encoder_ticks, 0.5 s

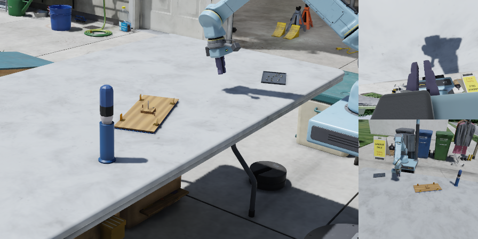R joints -8 47 4 86 -21 73 -12, 589 103 83, -25 -1 -97, 5 -100 0, 11. Torso joints 458. Base. Camera -480 1796 680, 55 -75 -37, -79 -61 4
1956,2580,2090,3024,1809,2878,1914,11,458,0,0,2048

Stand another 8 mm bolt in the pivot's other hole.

2075,2618,2052,2979,1849,3052,1912,11,458,0,0,2048
